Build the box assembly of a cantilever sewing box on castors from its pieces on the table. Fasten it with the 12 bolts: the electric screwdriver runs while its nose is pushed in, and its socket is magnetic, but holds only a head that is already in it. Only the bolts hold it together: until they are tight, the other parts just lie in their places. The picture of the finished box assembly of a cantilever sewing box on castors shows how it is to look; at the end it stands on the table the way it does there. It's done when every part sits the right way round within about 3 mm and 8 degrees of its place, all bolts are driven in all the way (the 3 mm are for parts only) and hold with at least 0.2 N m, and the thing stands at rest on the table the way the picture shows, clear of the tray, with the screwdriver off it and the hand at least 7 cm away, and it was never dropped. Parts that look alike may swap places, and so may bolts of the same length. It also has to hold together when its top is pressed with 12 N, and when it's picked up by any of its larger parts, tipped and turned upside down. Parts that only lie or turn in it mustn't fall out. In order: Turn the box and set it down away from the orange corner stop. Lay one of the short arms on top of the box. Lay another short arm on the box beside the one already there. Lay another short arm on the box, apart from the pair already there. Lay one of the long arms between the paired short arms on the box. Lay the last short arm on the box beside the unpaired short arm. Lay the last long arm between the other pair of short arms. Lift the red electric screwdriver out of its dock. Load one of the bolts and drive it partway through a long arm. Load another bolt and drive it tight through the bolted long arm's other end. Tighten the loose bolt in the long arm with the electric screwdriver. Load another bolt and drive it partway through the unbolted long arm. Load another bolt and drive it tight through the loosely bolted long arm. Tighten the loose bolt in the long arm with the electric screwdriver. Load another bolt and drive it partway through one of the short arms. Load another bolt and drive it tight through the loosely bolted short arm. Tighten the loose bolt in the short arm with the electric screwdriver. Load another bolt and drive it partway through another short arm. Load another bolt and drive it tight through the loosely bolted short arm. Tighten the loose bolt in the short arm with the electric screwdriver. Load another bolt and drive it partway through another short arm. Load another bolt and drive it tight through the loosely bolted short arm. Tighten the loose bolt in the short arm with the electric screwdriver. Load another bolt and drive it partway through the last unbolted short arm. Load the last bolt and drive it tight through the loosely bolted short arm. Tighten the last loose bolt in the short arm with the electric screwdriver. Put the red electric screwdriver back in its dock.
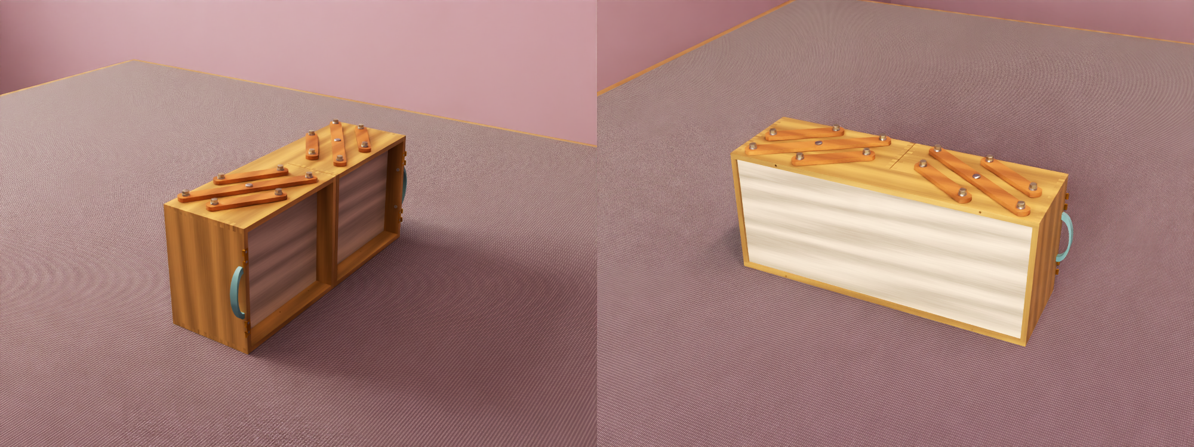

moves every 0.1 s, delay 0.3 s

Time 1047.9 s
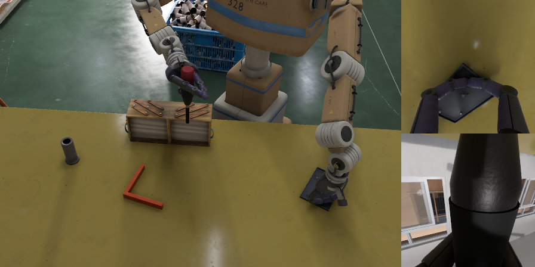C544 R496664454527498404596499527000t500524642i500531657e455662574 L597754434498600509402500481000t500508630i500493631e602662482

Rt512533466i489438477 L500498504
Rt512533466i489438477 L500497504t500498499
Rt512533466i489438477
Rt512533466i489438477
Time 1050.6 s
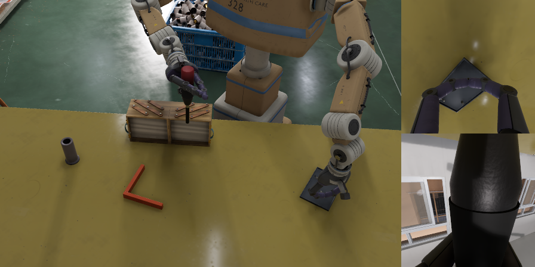C544 R496664454527498404596499527000t500524642i500531657e454662574 L598747434498600509402500481000t500508630i500494631e610651479

Rt512533466i489438477
Rt512533466i488438477
Rt512533466i488438477
Rt512533466i488438477
Rt512533466i488438477
Rt512533466i488438477
Rt512533466i488438477
Rt512533466i488438477
Rt512533466i488438477 L500497503
Rt512533466i488438477 L499494504500499500500
Rt512533466i488438477 L495490506500494502500
Rt512533466i488438477 L489487508501487504500
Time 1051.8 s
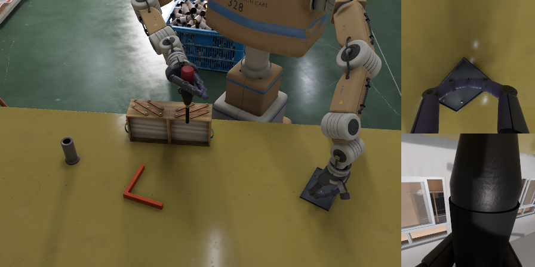C544 R496664454527498404596499527000t500524642i500531657e454662574 L597747434498600509402500481000t500508630i500494631e609651479

Rt512533466i488438477 L481486512504479507500
Rt512533466i488438477 L472485515506471510500
Rt512533466i488438477 L466485517509465511500t500499499
Rt512533466i488438477 L463485518511462512500
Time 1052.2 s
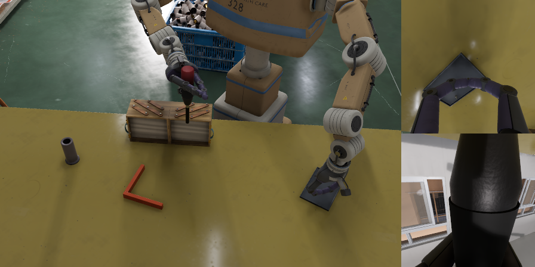C544 R496664454527498404596499527000t500524642i500531657e454662574 L594743435493599509405497469000t500508630i500494631e612649478

Rt512533466i488438477 L462485519514462512500
Rt512533466i488438477 L462484518516462513500
Rt512533466i488438477 L462485518516467513500
Rt512533466i488438477 L463486518515474514500
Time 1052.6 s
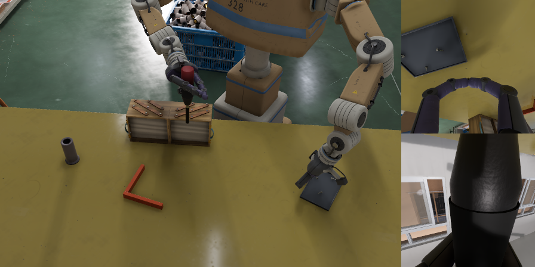C544 R496664454527498404596498527000t500524642i500531657e454662574 L579738441472595513433490426000t500508630i500494630e620648479

Rt512533466i488438477 L461487517512481515500
Rt512533466i488438477 L460487517509488517500
Rt512533466i488438477 L460486517507494518500
Rt512533466i488438477 L461486517505497518500
